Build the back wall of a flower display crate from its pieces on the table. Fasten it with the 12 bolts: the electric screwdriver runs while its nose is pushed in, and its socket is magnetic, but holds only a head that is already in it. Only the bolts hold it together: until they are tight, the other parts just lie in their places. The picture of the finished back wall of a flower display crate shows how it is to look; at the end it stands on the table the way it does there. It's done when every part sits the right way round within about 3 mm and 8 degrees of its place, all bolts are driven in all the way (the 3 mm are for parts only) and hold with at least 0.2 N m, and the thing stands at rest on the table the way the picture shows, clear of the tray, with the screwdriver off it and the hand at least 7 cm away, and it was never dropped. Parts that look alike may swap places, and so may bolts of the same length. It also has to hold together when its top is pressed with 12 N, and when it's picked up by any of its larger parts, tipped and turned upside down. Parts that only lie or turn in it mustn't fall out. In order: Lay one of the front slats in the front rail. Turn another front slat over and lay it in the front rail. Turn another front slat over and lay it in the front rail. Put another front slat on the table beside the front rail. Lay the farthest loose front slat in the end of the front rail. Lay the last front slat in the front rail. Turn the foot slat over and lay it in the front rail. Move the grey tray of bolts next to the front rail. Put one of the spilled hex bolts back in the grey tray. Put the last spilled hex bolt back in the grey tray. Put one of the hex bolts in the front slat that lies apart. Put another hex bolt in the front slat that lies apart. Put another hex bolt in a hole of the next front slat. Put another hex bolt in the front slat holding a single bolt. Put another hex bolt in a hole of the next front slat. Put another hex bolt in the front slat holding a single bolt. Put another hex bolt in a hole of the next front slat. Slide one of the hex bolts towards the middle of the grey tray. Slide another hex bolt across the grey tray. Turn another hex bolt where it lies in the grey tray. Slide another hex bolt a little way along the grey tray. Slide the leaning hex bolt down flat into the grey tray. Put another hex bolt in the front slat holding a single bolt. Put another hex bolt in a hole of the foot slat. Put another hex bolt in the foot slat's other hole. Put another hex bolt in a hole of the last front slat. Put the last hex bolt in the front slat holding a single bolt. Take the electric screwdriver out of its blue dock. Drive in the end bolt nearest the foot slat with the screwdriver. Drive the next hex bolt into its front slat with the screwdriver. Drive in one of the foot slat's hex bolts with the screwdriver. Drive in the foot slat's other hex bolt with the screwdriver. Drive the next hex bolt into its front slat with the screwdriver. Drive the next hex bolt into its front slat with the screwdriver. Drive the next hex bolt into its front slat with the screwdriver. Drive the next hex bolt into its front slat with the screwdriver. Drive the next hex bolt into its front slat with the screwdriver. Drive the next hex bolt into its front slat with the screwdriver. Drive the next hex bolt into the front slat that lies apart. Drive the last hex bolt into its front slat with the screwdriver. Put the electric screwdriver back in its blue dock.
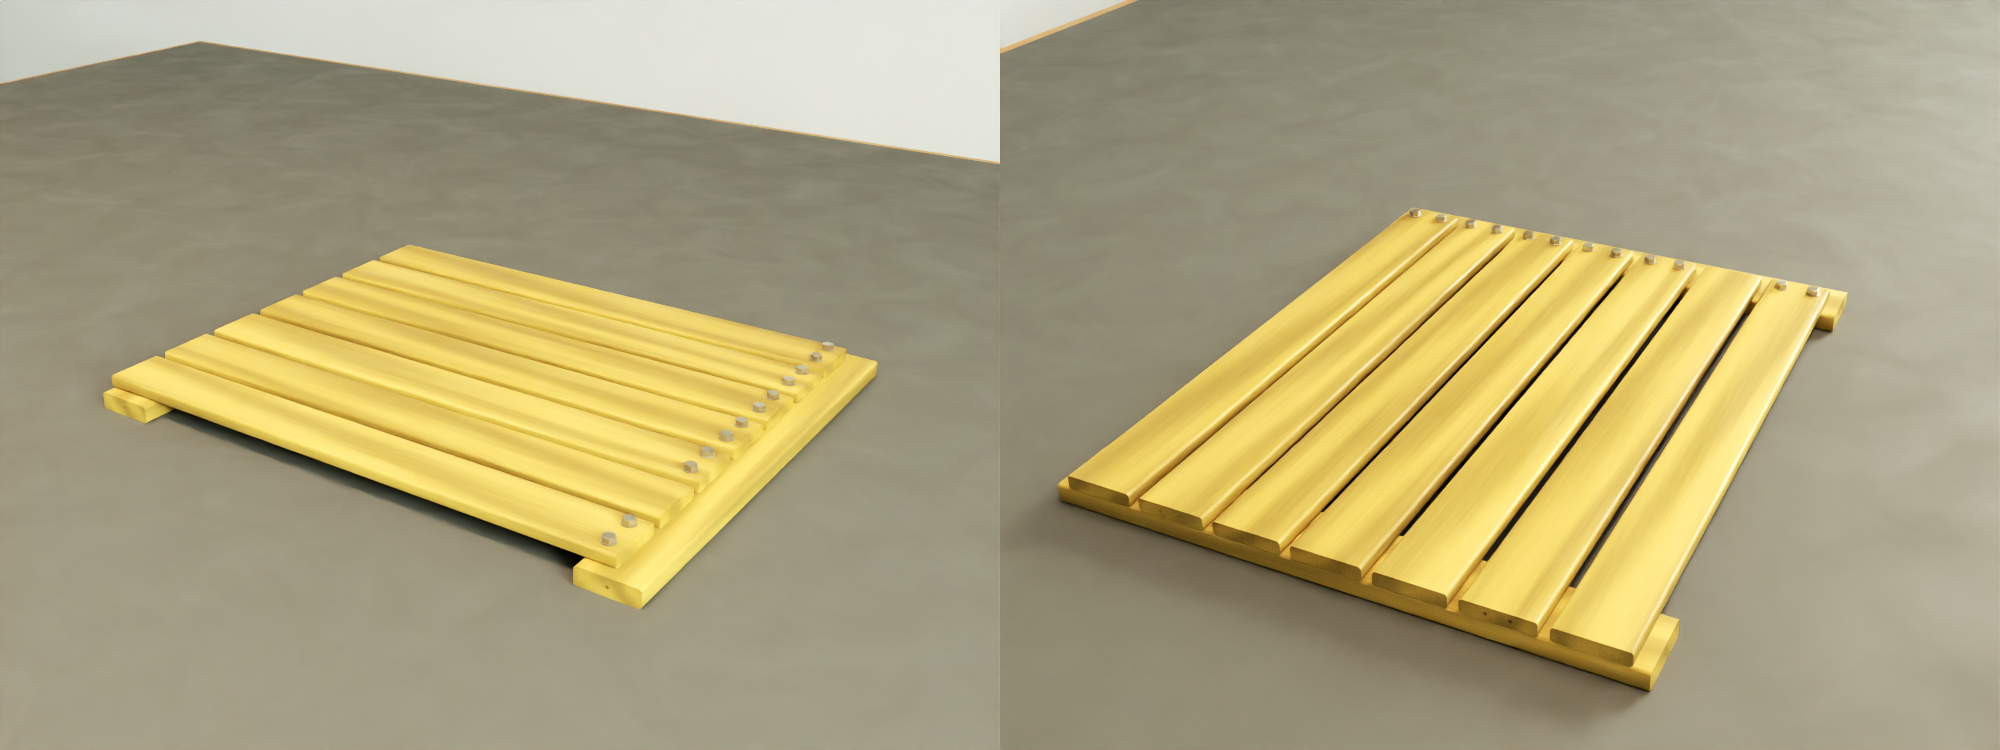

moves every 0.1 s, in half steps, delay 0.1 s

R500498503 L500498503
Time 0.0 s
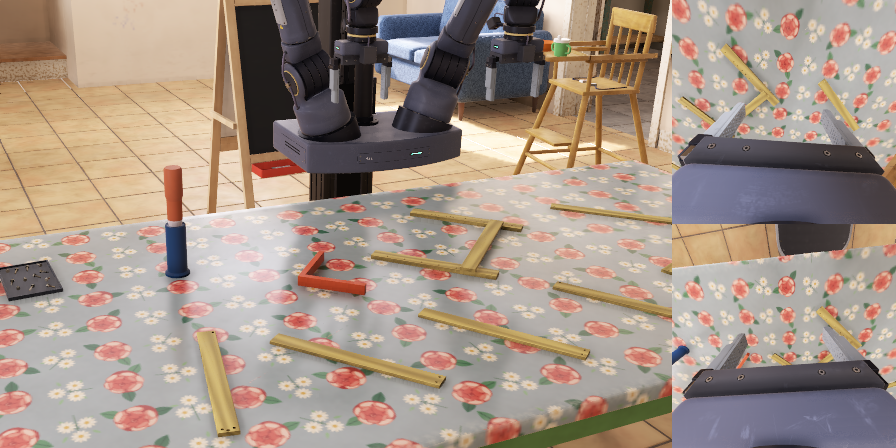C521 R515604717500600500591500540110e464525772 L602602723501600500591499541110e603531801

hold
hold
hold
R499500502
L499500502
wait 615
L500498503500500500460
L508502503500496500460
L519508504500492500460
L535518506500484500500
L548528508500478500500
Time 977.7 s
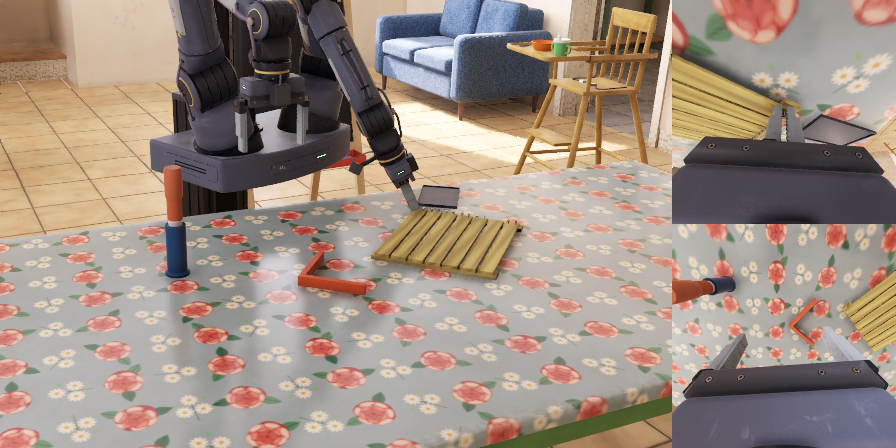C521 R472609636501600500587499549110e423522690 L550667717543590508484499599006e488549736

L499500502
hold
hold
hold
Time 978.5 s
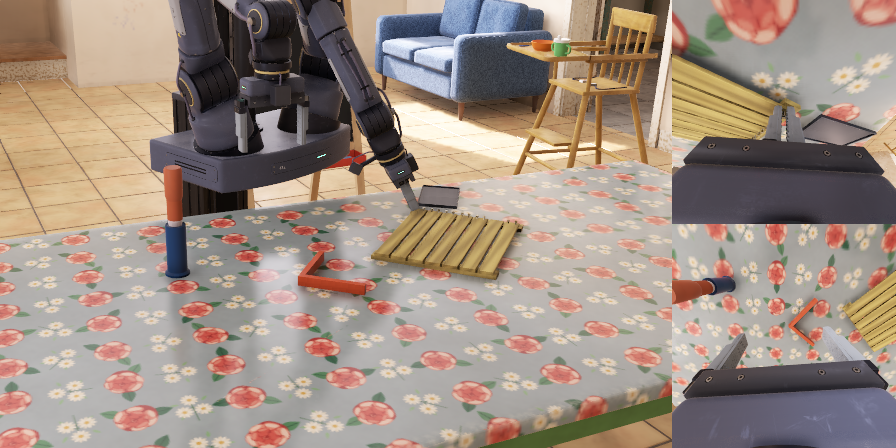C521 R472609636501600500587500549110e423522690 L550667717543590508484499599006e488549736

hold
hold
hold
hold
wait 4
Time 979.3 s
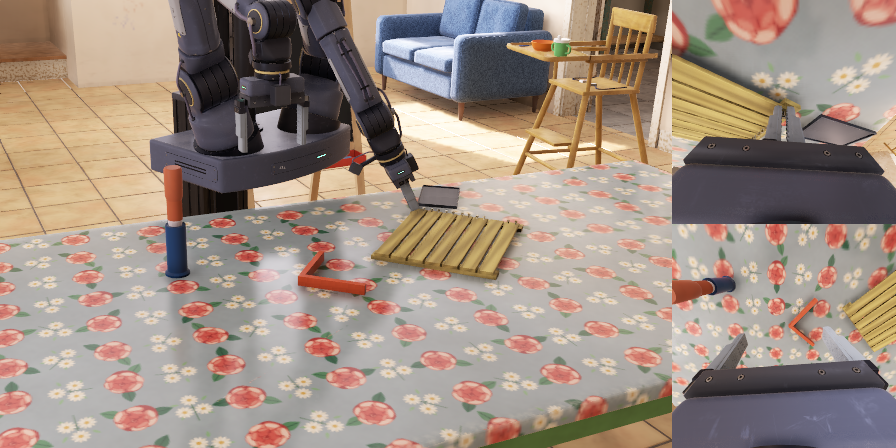C521 R472609636501600500587500549110e423522690 L550667717543590508484499599006e488549736

hold
hold
hold
hold
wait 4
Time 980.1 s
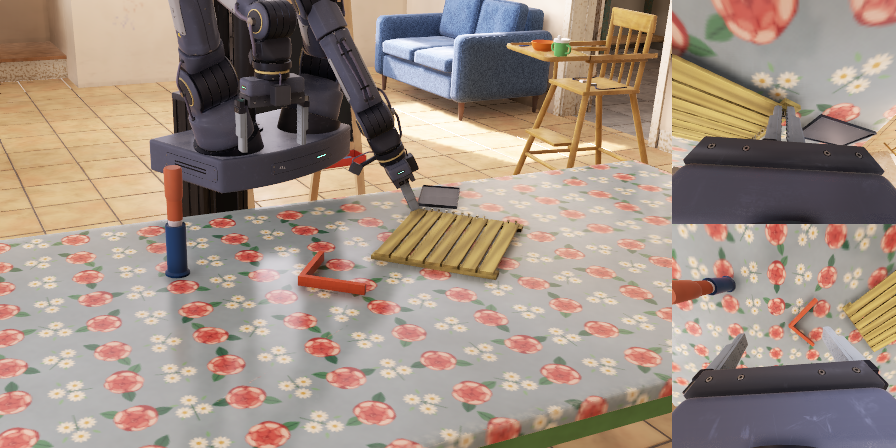C521 R472609636501600500587500549110e423522690 L550667717543590508484499599006e488549736

hold
hold
hold
hold
hold
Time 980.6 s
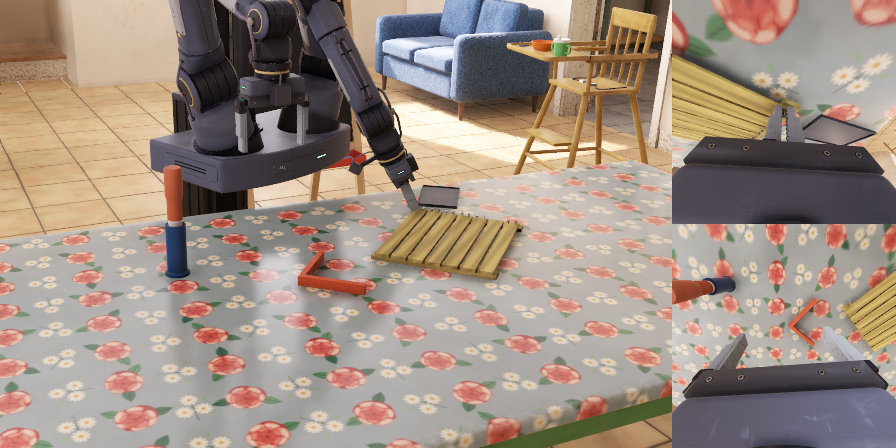C521 R472609636501600500587500549110e423522690 L550667717543590508484499599006e488549736

hold
hold
hold
hold
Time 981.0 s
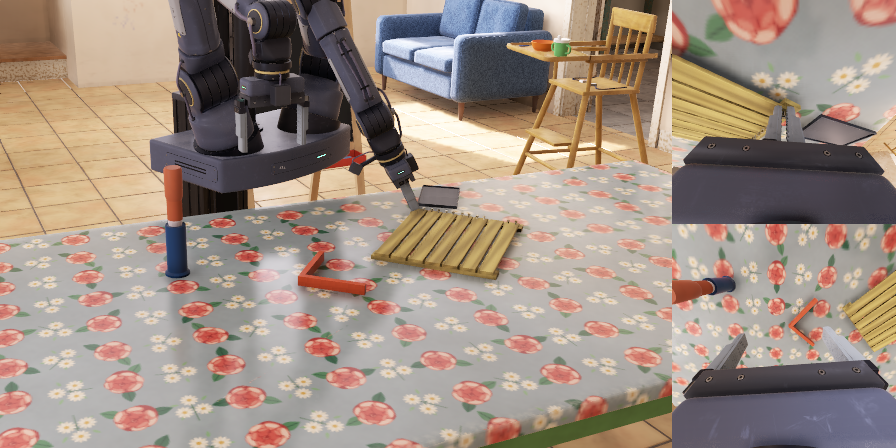C521 R472609636501600500587500549110e423522690 L550667717543590508484499599006e488549736

hold
hold
hold
hold
hold
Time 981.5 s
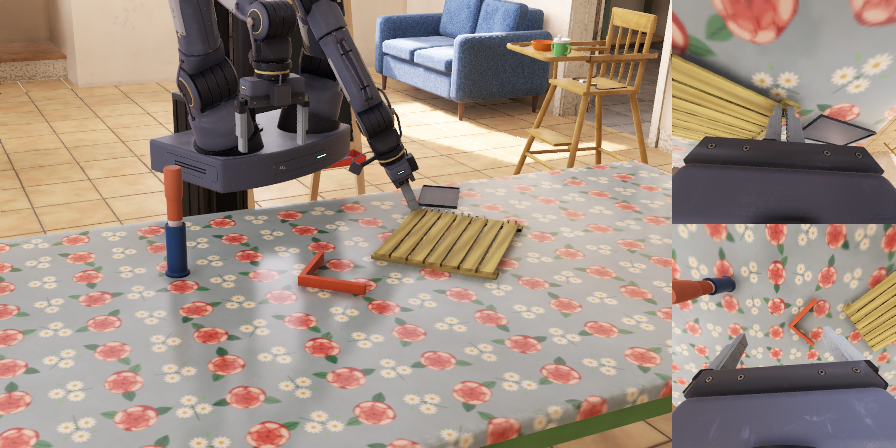C521 R472609636501600500587500549110e423522690 L550667717543590508484499599006e488549736

hold
hold
hold
hold
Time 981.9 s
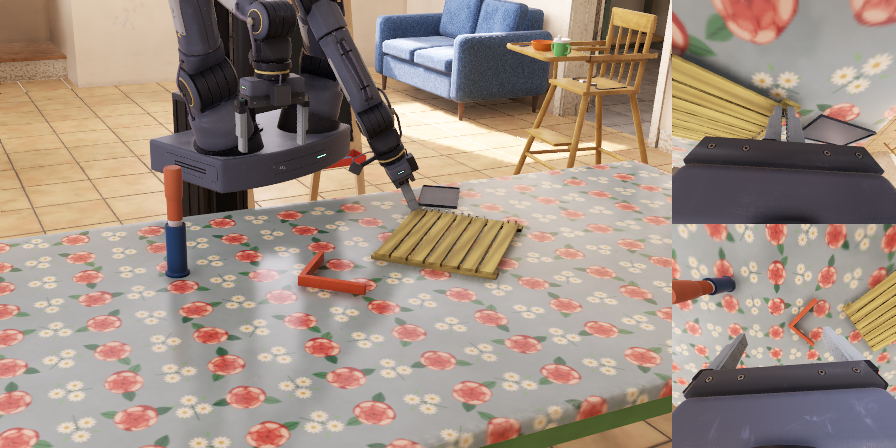C521 R472609636501600500587500549110e423522690 L550667717543590508484499599006e488549736

hold
hold
hold
hold
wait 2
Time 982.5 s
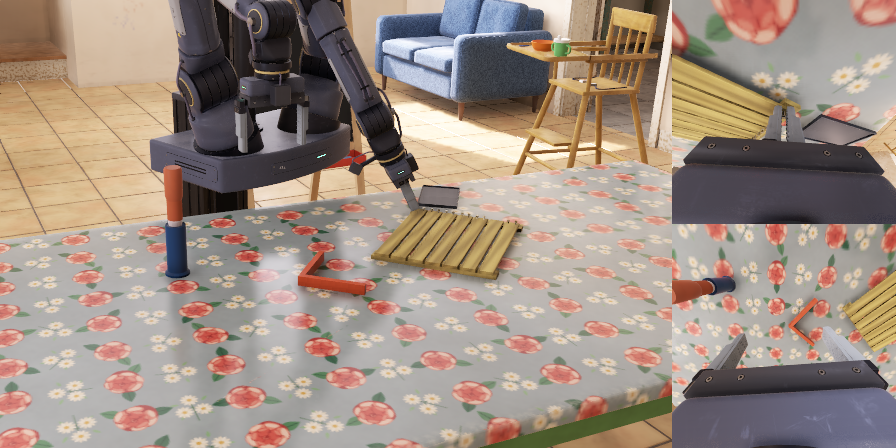C521 R472609636501600500587500549110e423522690 L550667717543590508484499599006e488549736

hold
hold
hold
hold
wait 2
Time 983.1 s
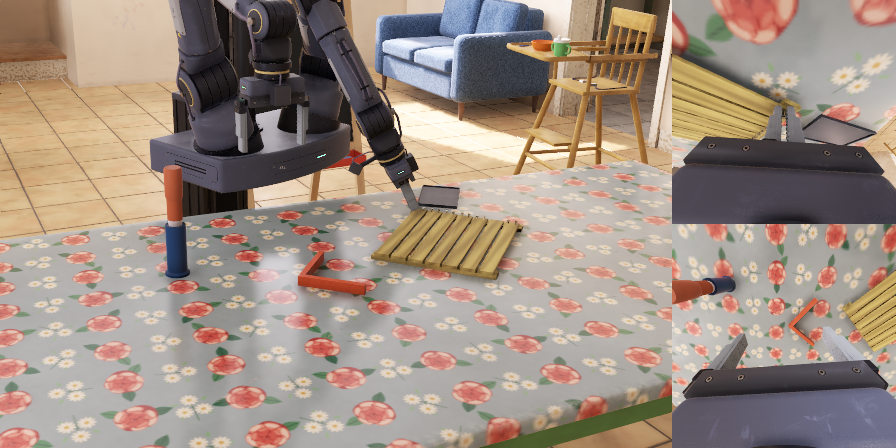C521 R472609636501600500587500549110e423522690 L550667717543590508484499599006e488549736

hold
hold
hold
hold
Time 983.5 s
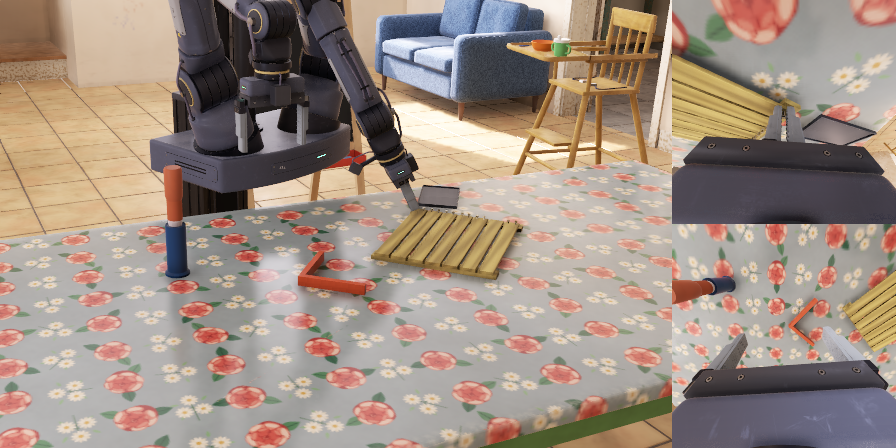C521 R472609636501600500587500549110e423522690 L550667717543590508484499599006e488549736

hold
hold
hold
hold
hold
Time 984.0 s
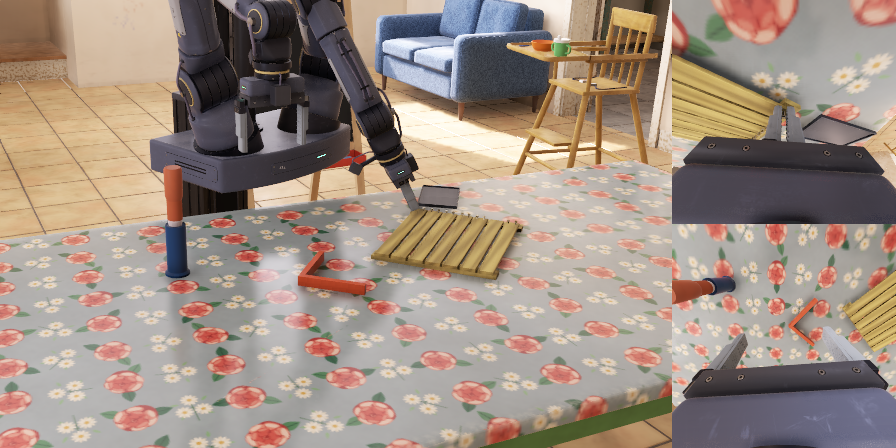C521 R472609636501600500587500549110e423522690 L550667717543590508484499599006e488549736

hold
hold
hold
hold
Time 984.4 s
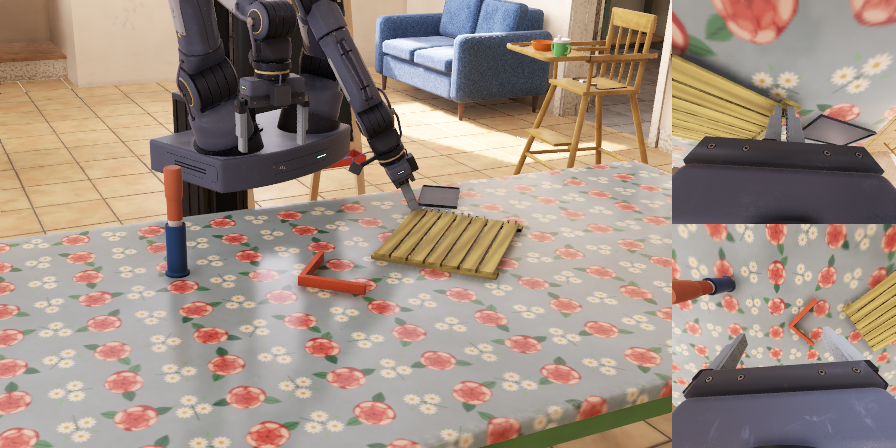C521 R472609636501600500587500549110e423522690 L550667717543590508484499599006e488549736

hold
hold
hold
hold
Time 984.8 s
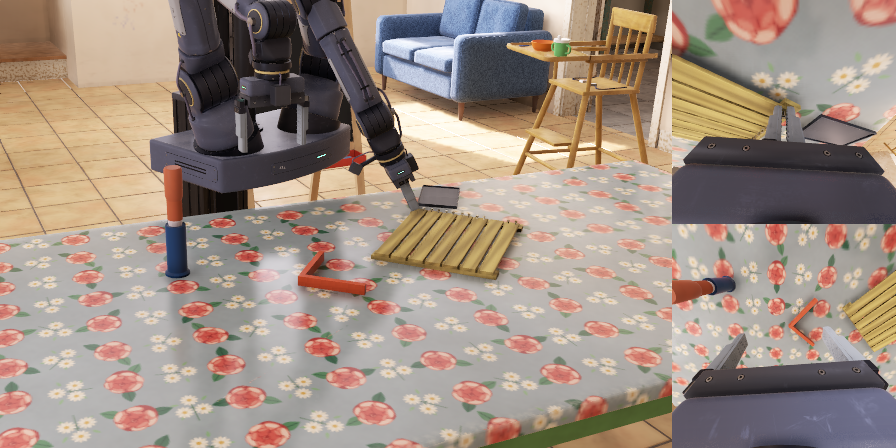C521 R472609636501600500587500549110e423522690 L550667717543590508484499599006e488549736

hold
hold
hold
hold
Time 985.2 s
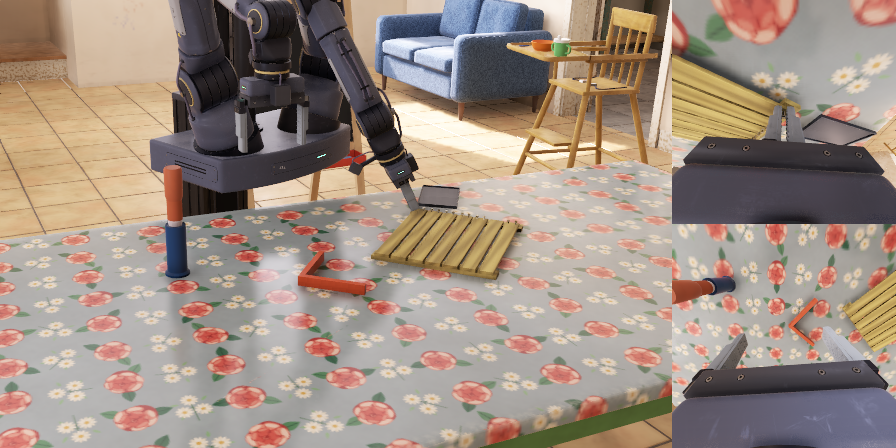C521 R472609636501600500587500549110e423522690 L550667717543590508484499599006e488549736

hold
hold
hold
hold
hold
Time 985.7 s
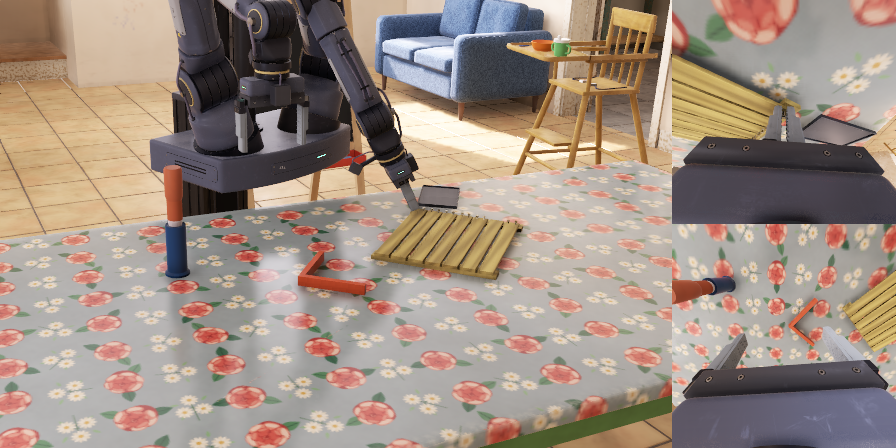C521 R472609636501600500587500549110e423522690 L550667717543590508484499599006e488549736

hold
hold
hold
hold
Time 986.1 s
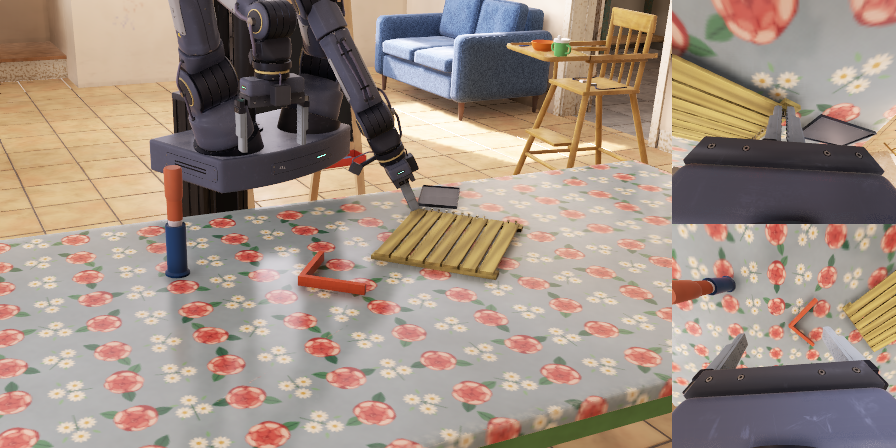C521 R472609636501600500587500549110e423522690 L550667717543590508484499599006e488549736

hold
hold
hold
hold
hold
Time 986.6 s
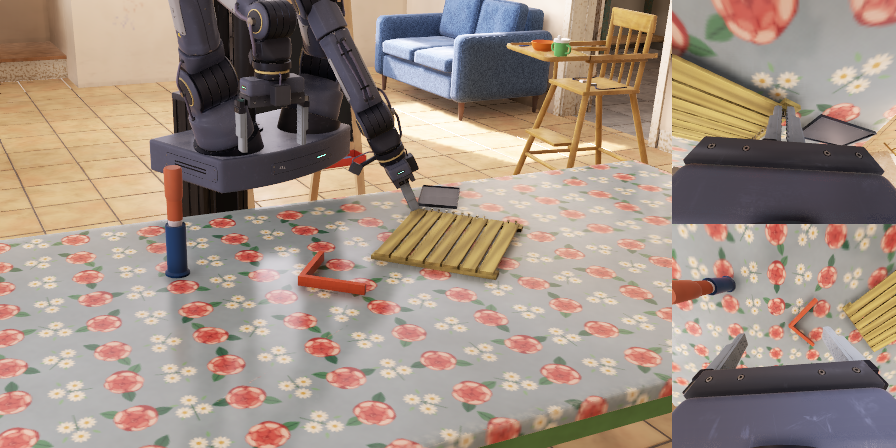C521 R472609636501600500587500549110e423522690 L550667717543590508484499599006e488549736

hold
hold
hold
hold
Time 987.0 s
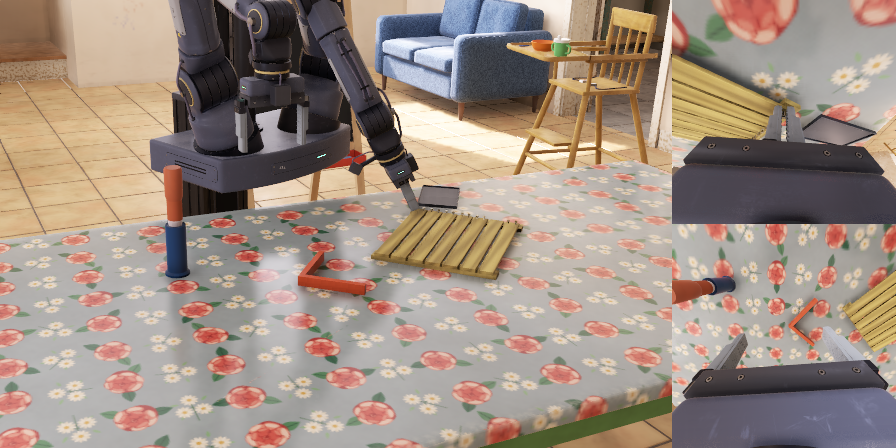C521 R472609636501600500587500549110e423522690 L550667717543590508484499599006e488549736

hold
hold
hold
hold
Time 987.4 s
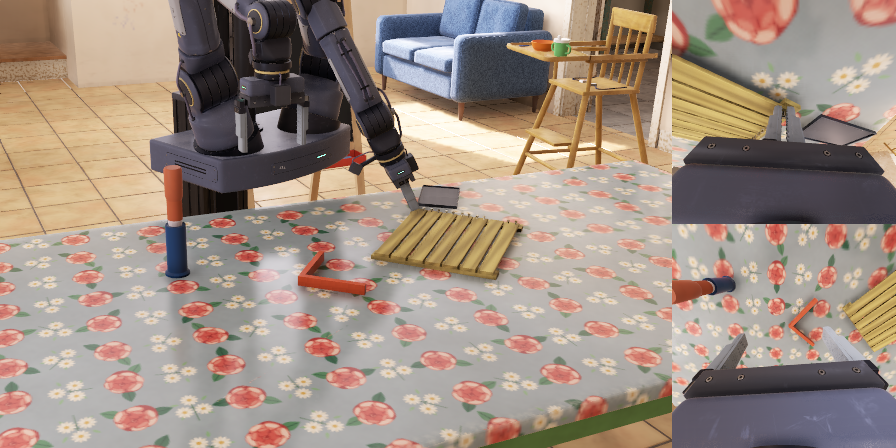C521 R472609636501600500587500549110e423522690 L550667717543590508484499599006e488549736

hold
hold
hold
hold
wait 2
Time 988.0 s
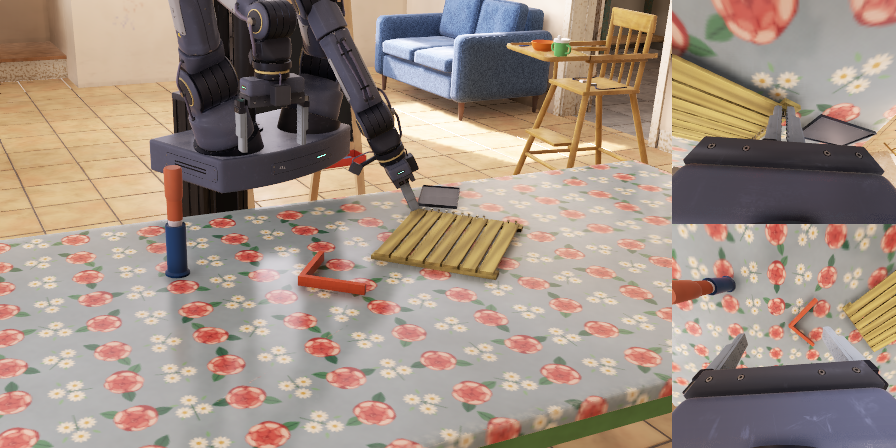C521 R472609636501600500587500549110e423522690 L550667717543590508484499599006e488549736

hold
hold
hold
hold
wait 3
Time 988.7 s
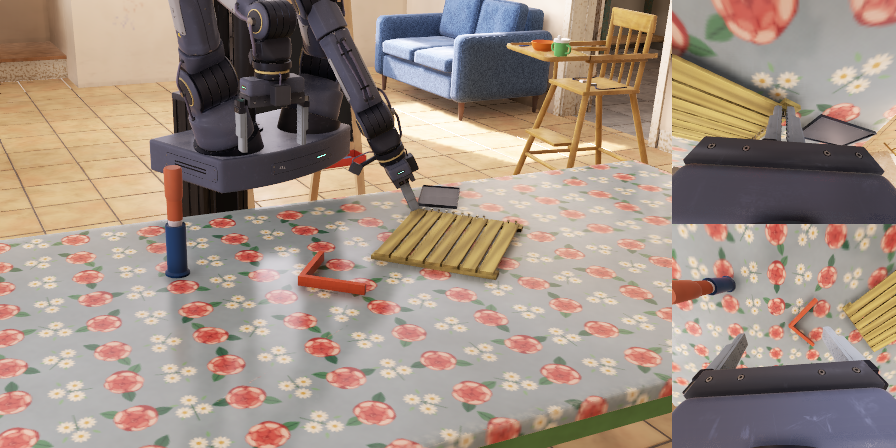C521 R472609636501600500587500549110e423522690 L550667717543590508484499599006e488549736

hold
hold
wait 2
L500500500500500500515
L500500500500500500506
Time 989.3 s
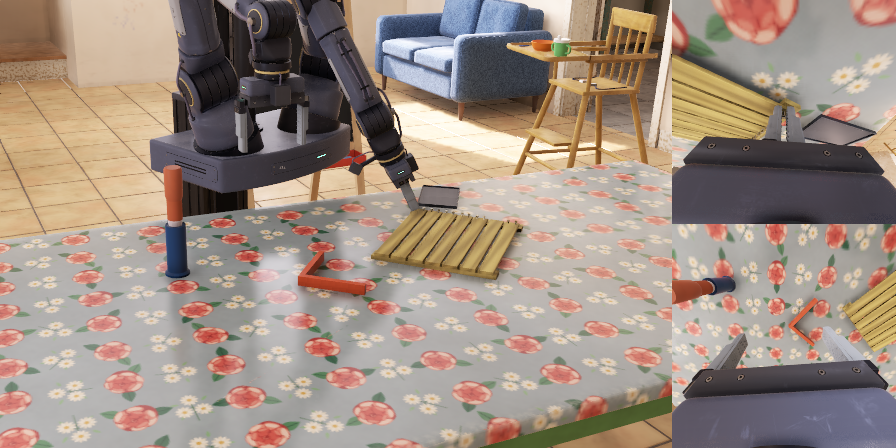C521 R472609636501600500587500549110e423522690 L550667717543590508484499599006e488549736

hold
hold
hold
hold
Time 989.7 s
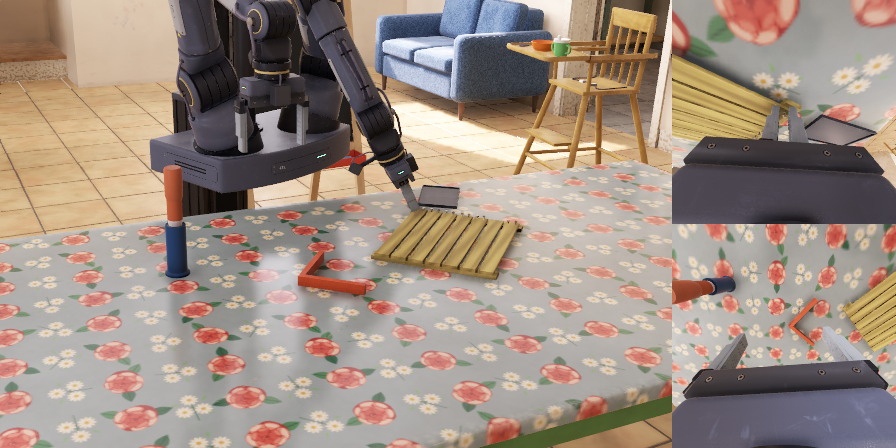C521 R472609636501600500587499549110e423522690 L549667716543590508484499599012e488549736

L500498503
L498492503
L495482504
L490466503
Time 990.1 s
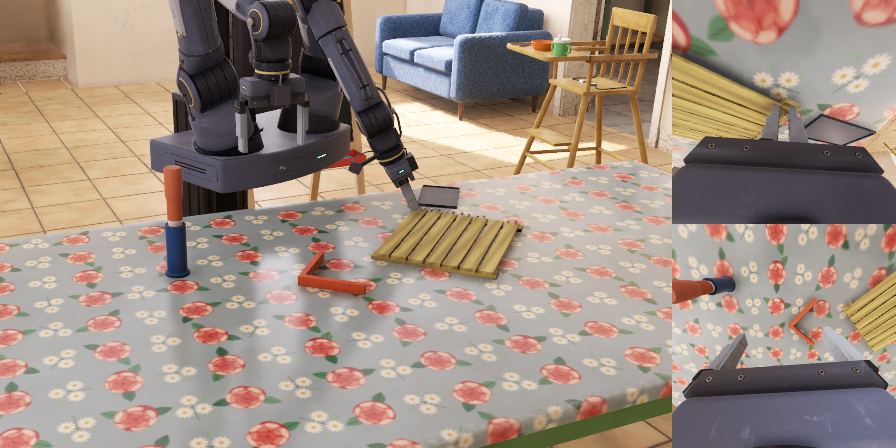C521 R473609636501600500587500549110e423522690 L549666716543590508484499599012e488548736

L489454502
L490456500
L493468500
L496482502
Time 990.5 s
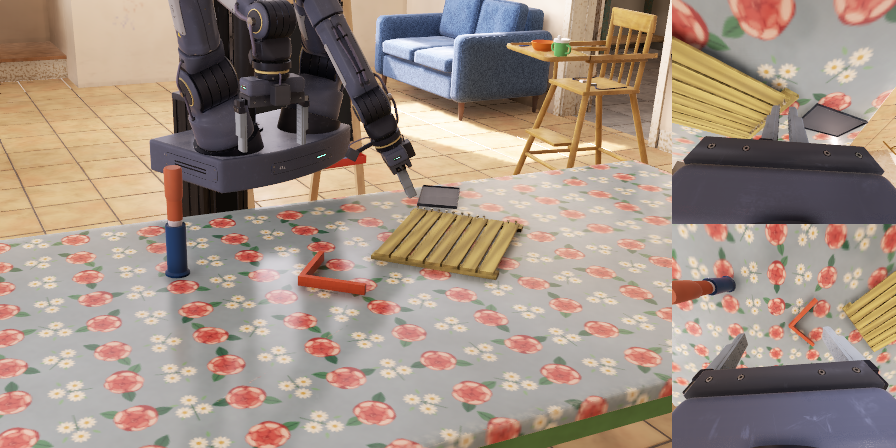C521 R472609636501600500587499549110e423522690 L547658716543590508484499599012e486543741

hold
hold
hold
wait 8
B503495494
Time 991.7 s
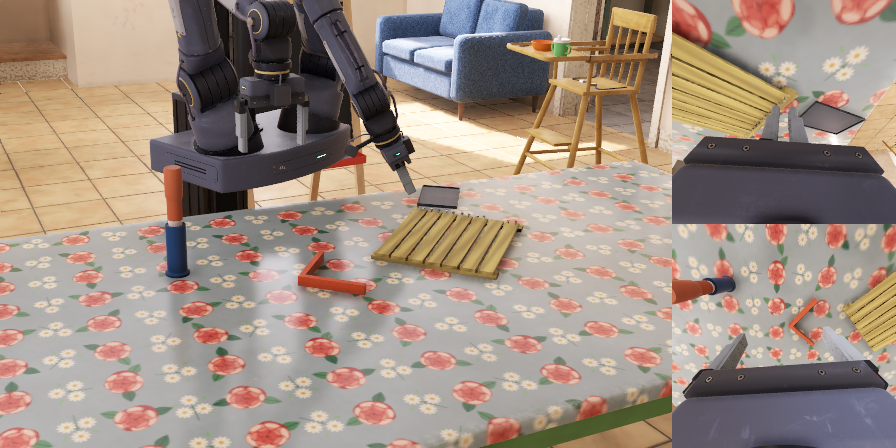C521 R472609636501600500587500549110e423522690 L547656716543590508484499599012e485541742

B508486480
B514474464
B520463450
L497498498 B524453438
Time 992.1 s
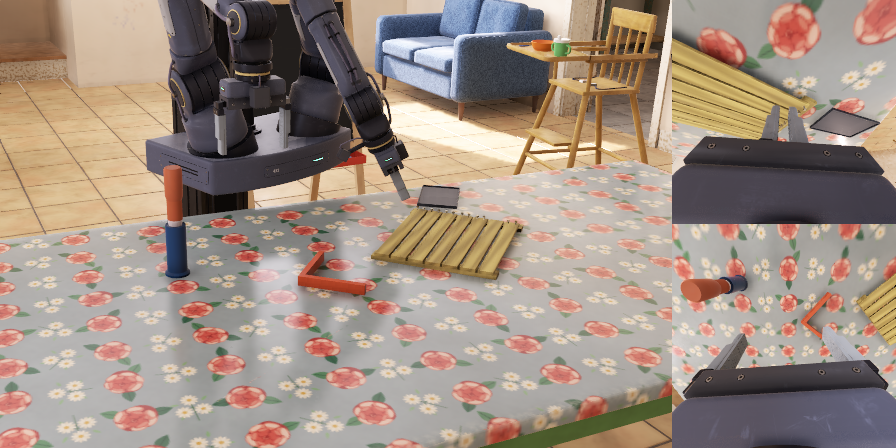C521 R461609627500600500590500543110e417522685 L541657702543590504491499600012e482541735

B526448430
B527446427
B527448429
B524453436
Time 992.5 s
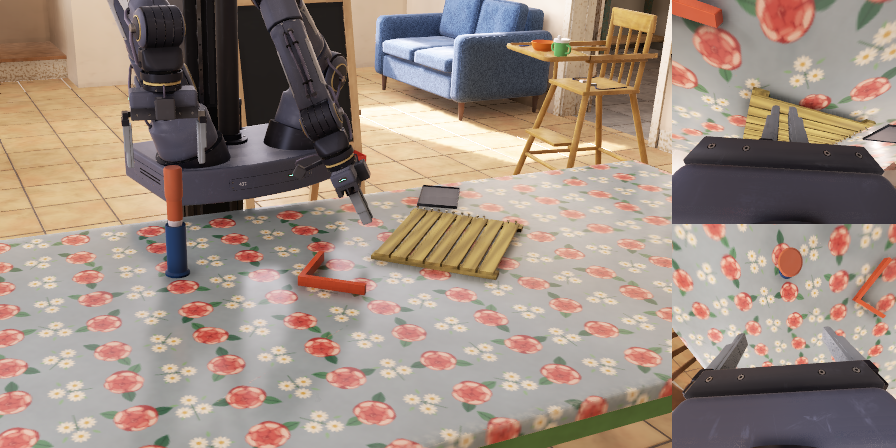C521 R423610604501600500597499524110e394522671 L517656661544590496512499599012e467541707

B521459445
B516469458
B510481474
hold
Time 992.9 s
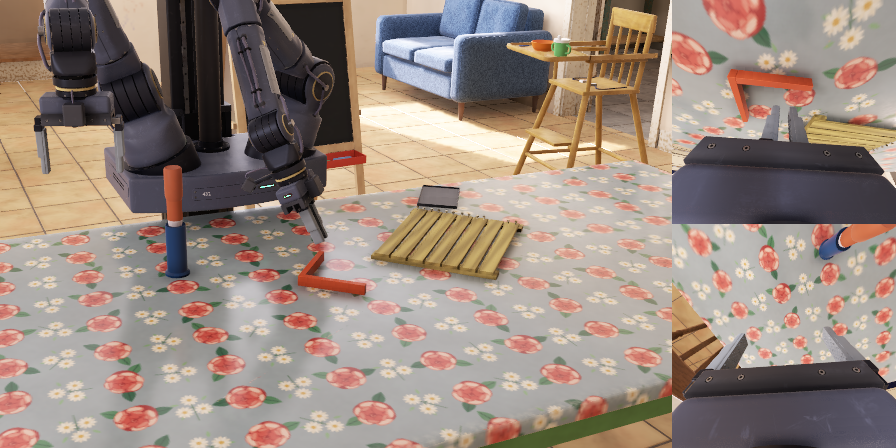C521 R394610593501600500600499509110e373522663 L495656636543590490526499597012e451541687

hold
hold
hold
hold
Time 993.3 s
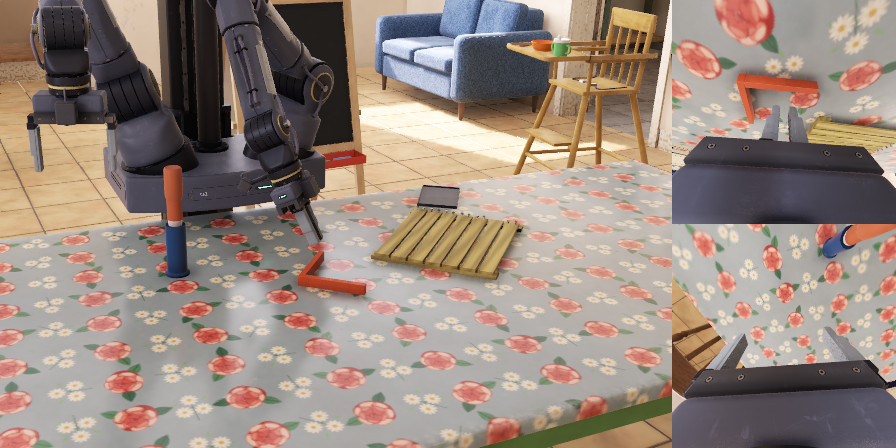C521 R393609593500600500600500509110e370522663 L494656635542590489527499596012e449541685

hold
hold
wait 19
L499494502
L495486504500502500540
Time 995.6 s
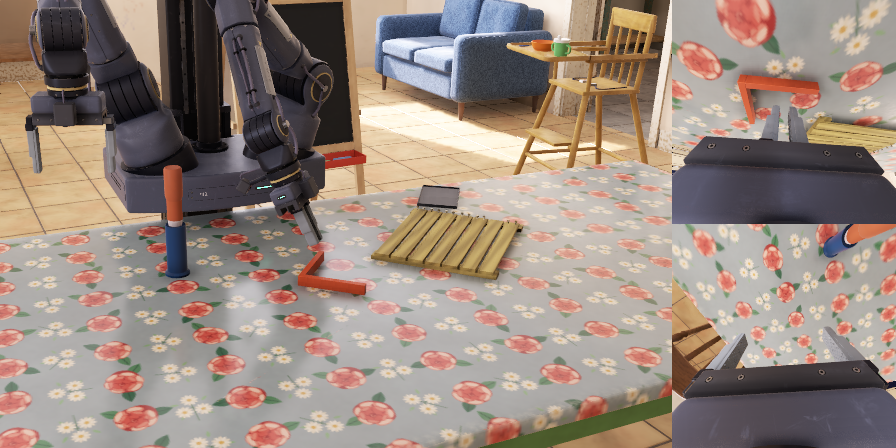C521 R393609593501600500600500508110e370522662 L494656635542590489527499596012e448541684

L484472501500504503540
L472456497501506506540
L458440494503510510540
L442430495503516512534
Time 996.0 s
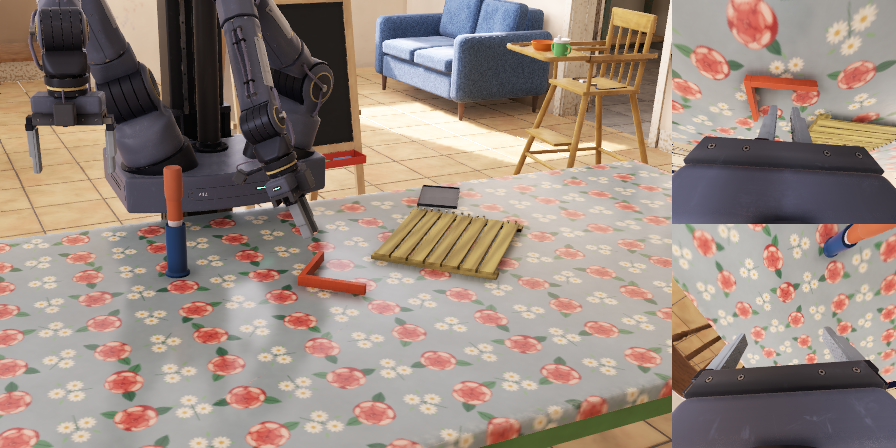C521 R393609593501600500600500508110e370522662 L490651634540591489529499596026e450537688

L430426494505518514500
L420422491505518514500
L411424489507520515500
L410426491508520516500
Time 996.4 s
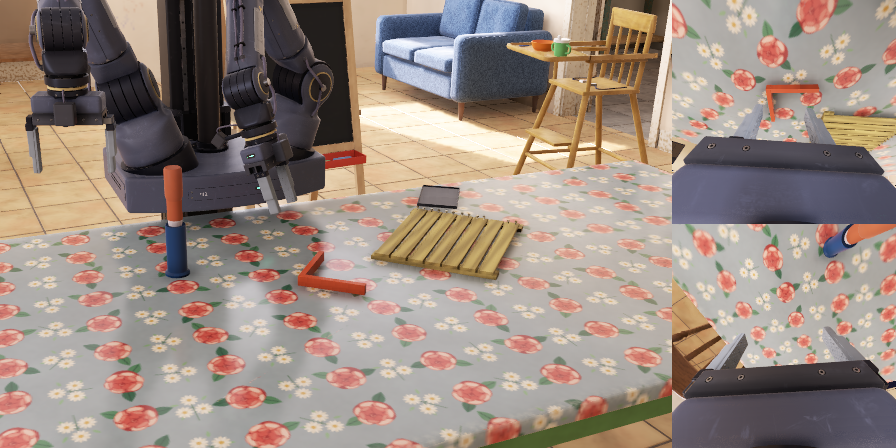C521 R393609593501600500600500508110e370522662 L476636632530594487541499591060e455528698

L410432491508520516500
L407436491510522517500
L406446493511524515500
L402450492513524517500
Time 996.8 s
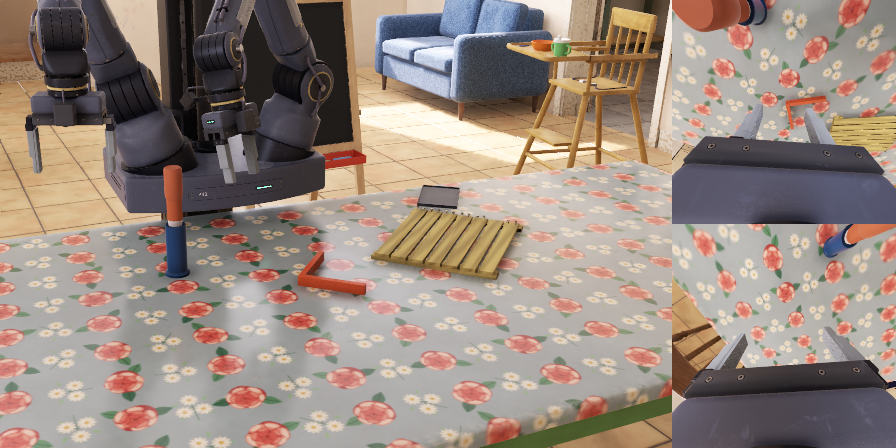C521 R393609593501600500600500508110e370522662 L456621630518598489554499584060e459524703

L404462492511524515500
L408474494511522515500
L422488498511518513500
L443498500508514509500
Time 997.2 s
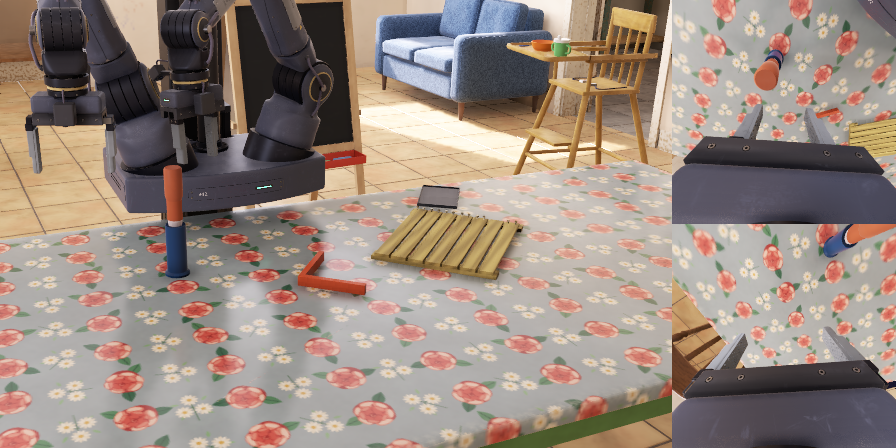C521 R393609593501600500600500508110e370522662 L436613628505600496568499573060e459526699

L466504502505510506500
L485506504
L495506504
hold
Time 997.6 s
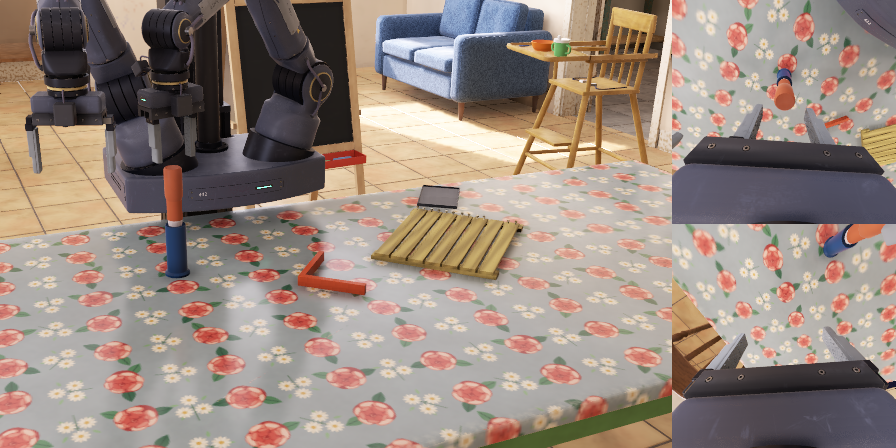C521 R393609593501600500600500508110e370522662 L427613628501600500573499568060e457528696

hold
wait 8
L500502503
L500508503
L501518506
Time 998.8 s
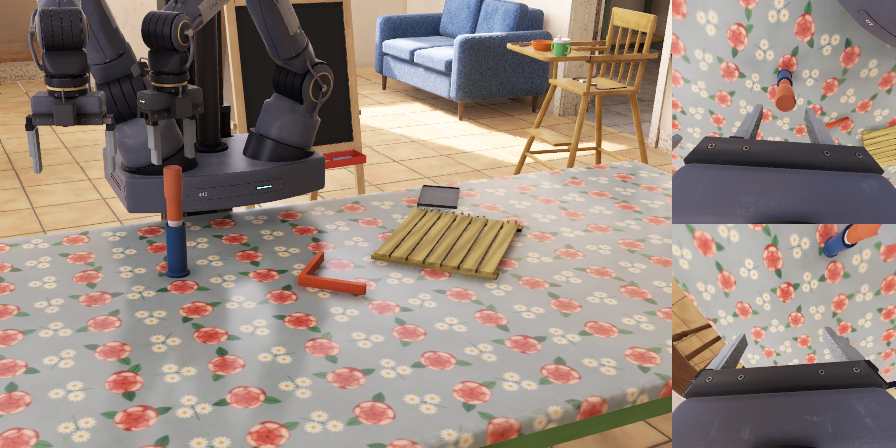C521 R393609593501600500600500508110e370522662 L427614628501600500573500568060e457528696

L498528506
L497538508500500500500
L498550509
L501554508
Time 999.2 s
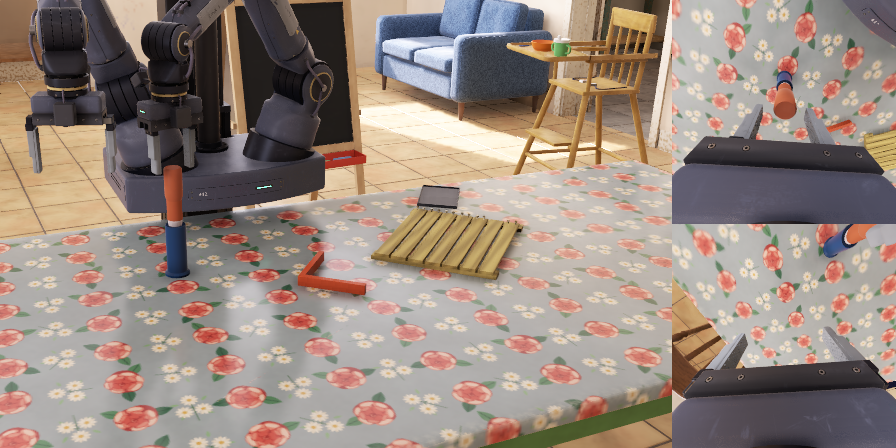C521 R393609593501600500600500508110e370522662 L427620628501600500573499568060e456530695

L501552506
L499546504
L501538506
L502528504
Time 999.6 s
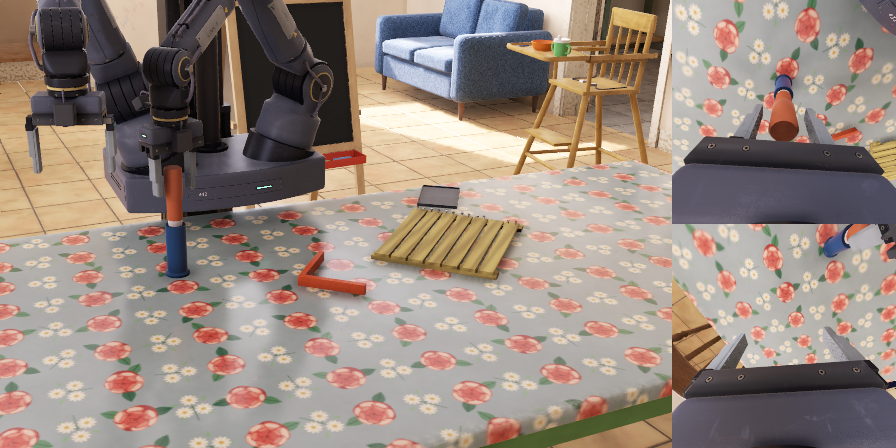C521 R393609593501600500600500508110e370522662 L427631629501600500573499568060e454533692

L500516503
L500508503
hold
hold
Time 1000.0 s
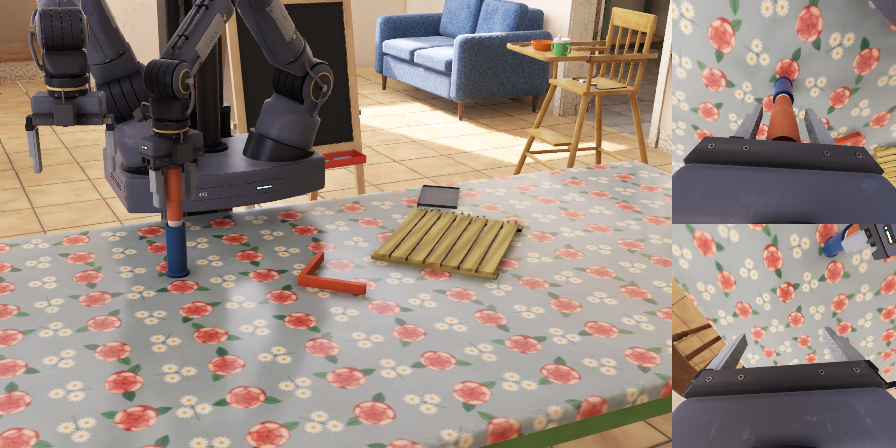C521 R393609593501600500600500508110e370522662 L427636629501600500573499568060e453534690

L502498501500500500460
L502498501500500500460
L500498503500500500460
L500498503500500500460
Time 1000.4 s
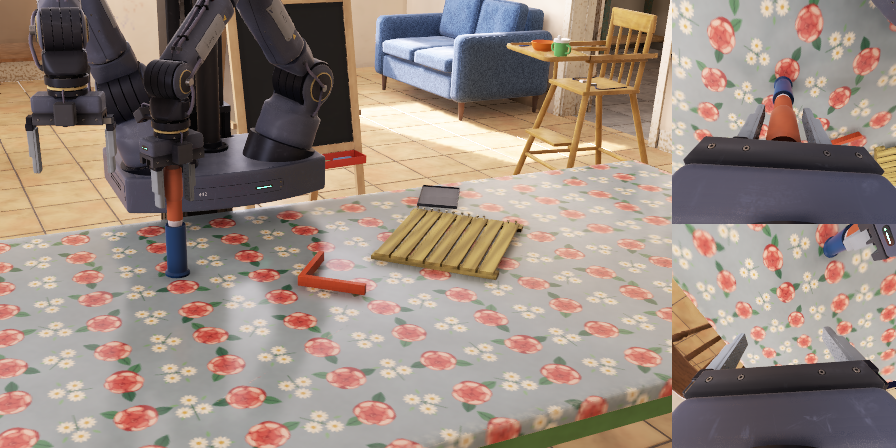C521 R393609593501600500600500508110e370522662 L427636629501600500573499568046e453534690

L500498503500500500461
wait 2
L504492505
L504484505
L503470502
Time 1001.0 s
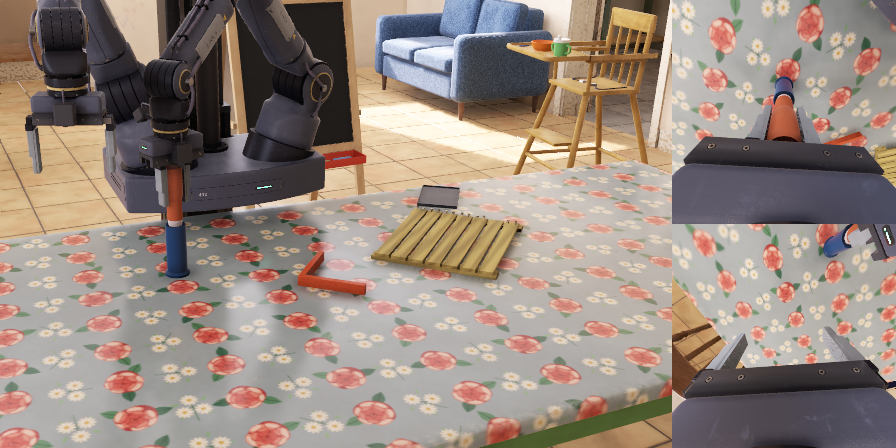C521 R393610593501600500600499508110e370522662 L426635629500600500573500568034e453534690

L502456501
L496442502
L493434502
L498434503
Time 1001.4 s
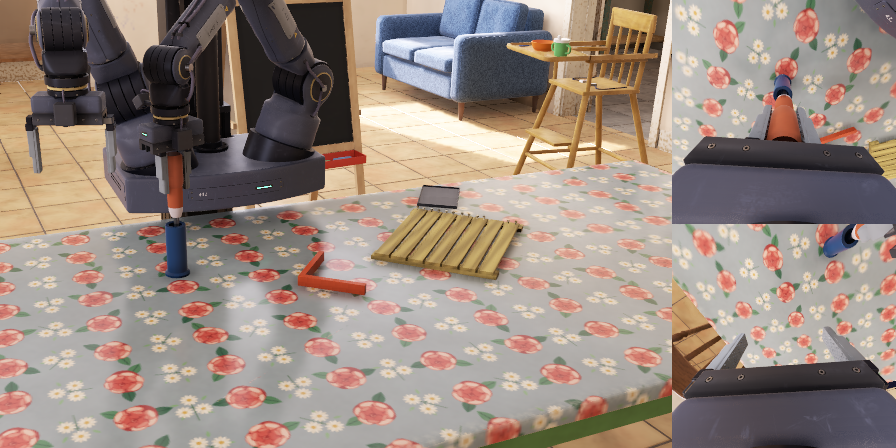C521 R393609593501600500600500508110e370522662 L427627629501600501573499568034e455531693

L502434501
L504434501
L503434500
L502442501
